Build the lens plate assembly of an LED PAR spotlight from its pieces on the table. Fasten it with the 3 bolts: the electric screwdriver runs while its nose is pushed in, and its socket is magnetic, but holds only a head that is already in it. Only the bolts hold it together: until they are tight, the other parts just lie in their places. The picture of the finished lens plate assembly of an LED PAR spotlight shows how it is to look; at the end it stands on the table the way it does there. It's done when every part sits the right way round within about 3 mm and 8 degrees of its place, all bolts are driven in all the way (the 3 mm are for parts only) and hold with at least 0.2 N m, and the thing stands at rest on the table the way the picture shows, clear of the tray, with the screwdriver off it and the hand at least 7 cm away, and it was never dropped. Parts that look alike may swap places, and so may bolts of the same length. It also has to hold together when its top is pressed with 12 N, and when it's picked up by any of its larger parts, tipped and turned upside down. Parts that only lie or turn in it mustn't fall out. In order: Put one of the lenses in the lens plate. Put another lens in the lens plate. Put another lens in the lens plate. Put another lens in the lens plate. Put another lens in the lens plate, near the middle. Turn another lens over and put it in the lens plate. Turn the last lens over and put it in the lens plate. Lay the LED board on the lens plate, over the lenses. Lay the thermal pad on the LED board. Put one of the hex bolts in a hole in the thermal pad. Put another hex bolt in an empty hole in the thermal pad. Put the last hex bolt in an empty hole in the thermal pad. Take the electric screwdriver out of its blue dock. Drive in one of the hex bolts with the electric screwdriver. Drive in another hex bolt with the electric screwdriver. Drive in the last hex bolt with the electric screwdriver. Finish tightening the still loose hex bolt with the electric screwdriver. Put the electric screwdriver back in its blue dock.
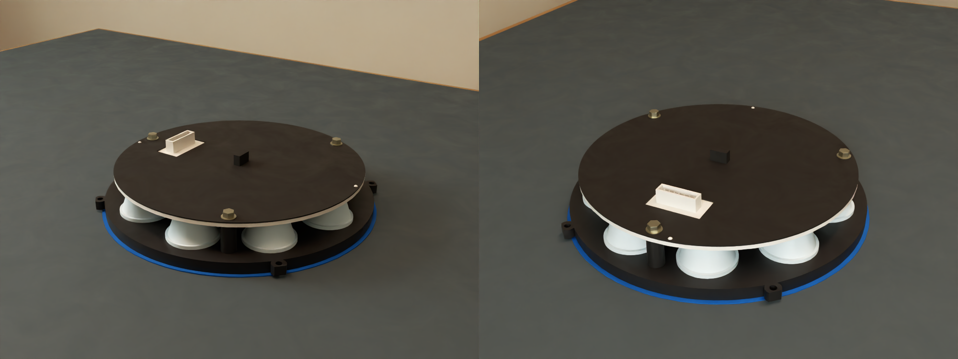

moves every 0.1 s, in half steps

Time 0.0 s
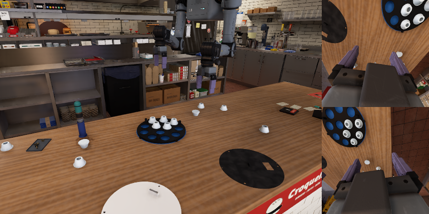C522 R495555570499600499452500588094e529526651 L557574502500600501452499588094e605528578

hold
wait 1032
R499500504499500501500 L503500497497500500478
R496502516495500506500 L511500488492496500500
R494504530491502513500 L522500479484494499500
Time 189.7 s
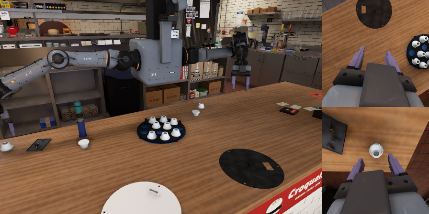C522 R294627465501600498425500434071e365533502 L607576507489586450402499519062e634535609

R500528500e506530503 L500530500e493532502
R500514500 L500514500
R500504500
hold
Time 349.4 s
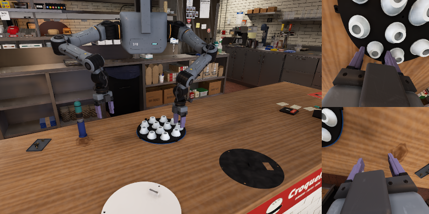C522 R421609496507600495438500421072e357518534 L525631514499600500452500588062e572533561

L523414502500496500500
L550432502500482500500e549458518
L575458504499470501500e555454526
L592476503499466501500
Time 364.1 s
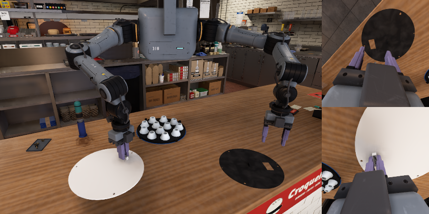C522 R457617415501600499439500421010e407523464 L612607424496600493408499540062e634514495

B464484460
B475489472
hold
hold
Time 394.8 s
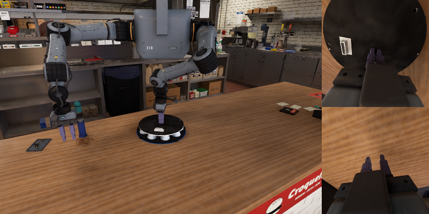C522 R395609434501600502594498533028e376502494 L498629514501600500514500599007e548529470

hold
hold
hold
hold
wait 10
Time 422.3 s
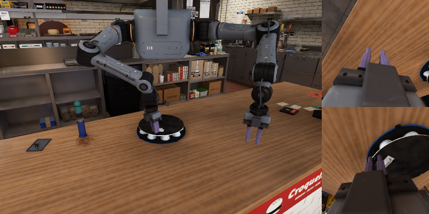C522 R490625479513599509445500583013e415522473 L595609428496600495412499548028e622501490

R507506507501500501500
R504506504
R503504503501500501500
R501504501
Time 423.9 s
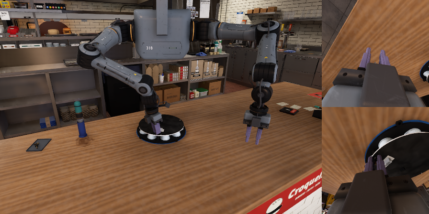C522 R492628480517598513445498583013e414525474 L595609428496600494412499548028e622501490

R497502500507500490500
R499502501507500490500
R499502501505500491500
R500502500504500493500
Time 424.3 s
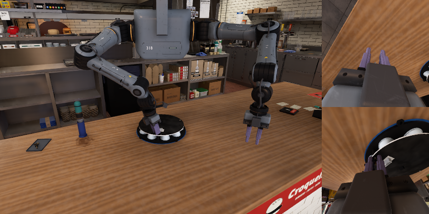C522 R491629480524595518445499583013e410526476 L595609428496600494412499548028e622501490

R499504499505500494500
R499504499504500496500
R499502499501500496500
hold
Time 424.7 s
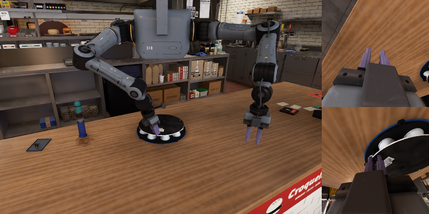C522 R491629480528594520445499583013e408527477 L595609428496600494412499548028e622501490

hold
hold
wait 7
R500500500500500500514
R500500500500500500510
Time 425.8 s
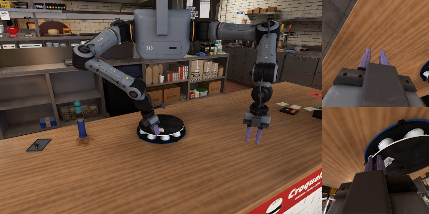C522 R491629480528594520445499583014e408527477 L595609428496600494412499548028e622501490

hold
hold
hold
hold
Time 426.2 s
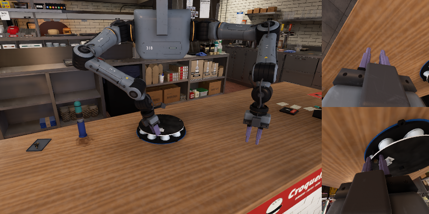C522 R491629480528594520445499583023e408527477 L595609428496600494412499548028e622501490

hold
hold
hold
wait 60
R500494500
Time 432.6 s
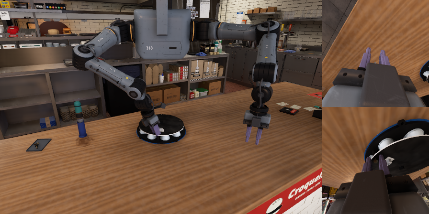C522 R491629480528594520445499583023e408527477 L595609428496600494412499548028e622501490

R500484500
R500472500
R500464500
R500454500
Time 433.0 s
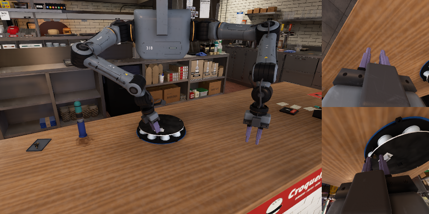C522 R491624480528594520445499583023e406524477 L595609428496600494412499548028e622501490

R501444499
R501448499
R500462500
R500480503
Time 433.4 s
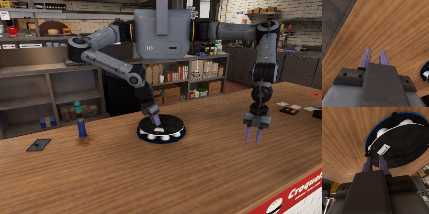C522 R491614480528594520445499583023e404518476 L595609428496600494412499548028e622501490

hold
hold
hold
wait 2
B495498504
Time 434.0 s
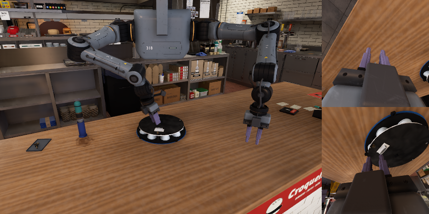C522 R491612480528594520445499583023e404517476 L595609428496600494412499548028e622501490

B484493512
B471488522
B460483531
R499500507 B452478537
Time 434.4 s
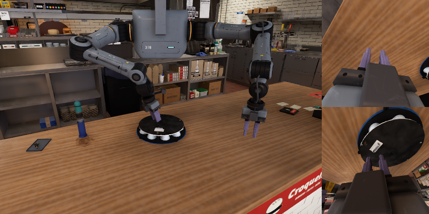C522 R491612491527594522440499580023e405517482 L599609445496600494409499543028e621501509

B447476541
R497500500 B445475542
B447476541
B452479537
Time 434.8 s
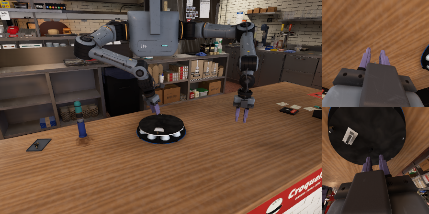C522 R489612515524594525430499571023e405517494 L602609483497600494405499531028e616501549

B460482531
B471487523
B484493513
R503498494500500500500
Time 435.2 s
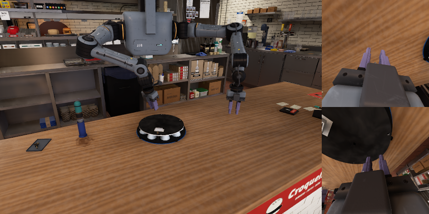C522 R487613528522594527425499566023e404517501 L601609504497600494403499524028e611501571

hold
hold
hold
hold
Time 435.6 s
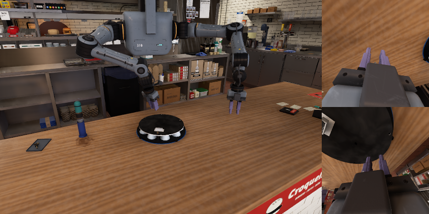C522 R487612527522594527425499566023e404517501 L601609503497600494403499524028e611501570

hold
hold
hold
hold
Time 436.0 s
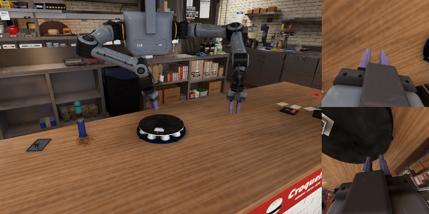C522 R487612527522594527425499566023e404517501 L601609503497600494403499524028e611501570

hold
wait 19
R499498499
R495490490506504500500
R490480478511510499500
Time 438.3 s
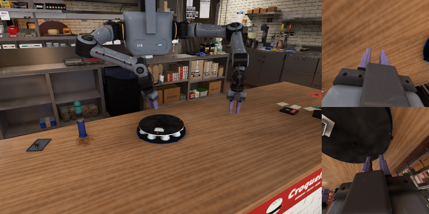C522 R487611526523593529427497568023e403517501 L602609504498600494403499524028e611501571

R481470461518516498500
R475460450524520497500
R474454449528522499500
R474454452528524499500
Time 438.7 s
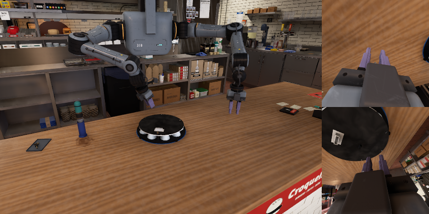C522 R481602516529586541438484577023e394514502 L601609503497600494403499524028e611501571

R475456453528524499500
R477456454530522497500
R475456450530522497500
R472456447528524499500
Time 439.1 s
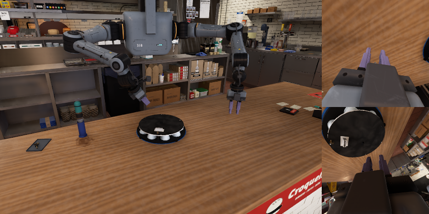C522 R475592505539575553452468581023e388512504 L601609503497600494403499524028e611501571

R469454442528524499500
R469452439527522497500
R468454443527522497500
R468458449528522499500
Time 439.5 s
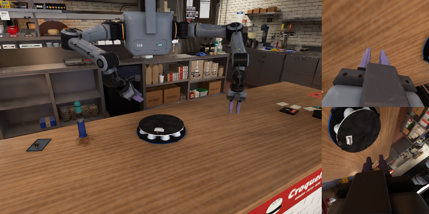C522 R468582493550563560465451580023e385509505 L601609503497600494403499524028e611501571

R468462452528522499500
R468464455528524499500
R468466458528524499500e501486499
R470470459530522497500
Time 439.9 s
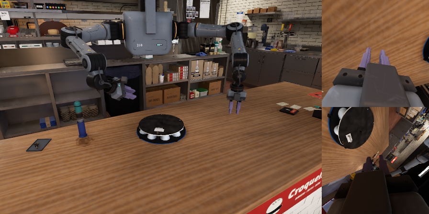C522 R461574483562549562479435573023e385507504 L601609503497600494403499524028e611501570

R470472459528522499500
R468474460527524497500e499494499
R466474463527524497500e490494502
R463476466528522499500
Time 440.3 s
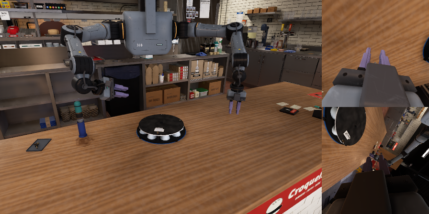C522 R454568475573535558490421560023e386505504 L601609504497600494403499524028e611501570

R464476465530522497500
R464478465530524497500
R463482469528524499500
R462484471527522497500e482514508
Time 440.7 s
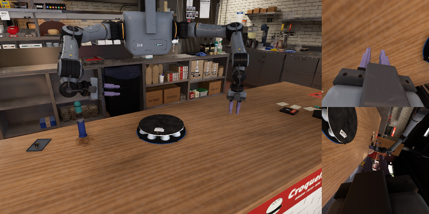C522 R446564468584522551498410543023e385506504 L601609503497600494403499524028e611501570

R462484471527522497500
R460486472528524499500
R460488472528524499500e475518515
R460490472528524496500
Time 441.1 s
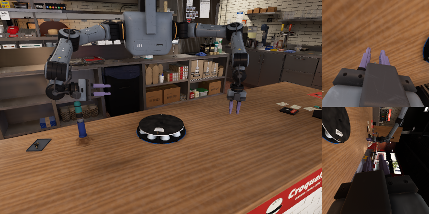C522 R437561461592511538502403523023e381509507 L602609503497600494403499524028e611501571

R461492475528524496500e474522517
R461494478528522499500e471522520
R458496478528522499500
R457498479528524499500e474524520
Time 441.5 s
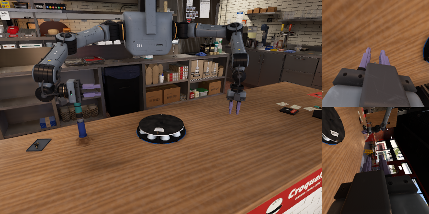C522 R428559456597503523502400501023e375514510 L601609504497600494403499524028e611502571

R455500481527524497500
R453506484527524497500e475524521
R454506485528524499500e477526522
R455506486528522499500e481526521
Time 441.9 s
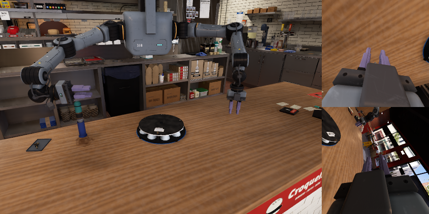C522 R418560453600498505499402479023e370519515 L601609503497600494403499524028e611501571

R458508489525520499500e478526524
R461508492524520497500e472532534
R460510493524520497500e467540545
R457514493524520497500
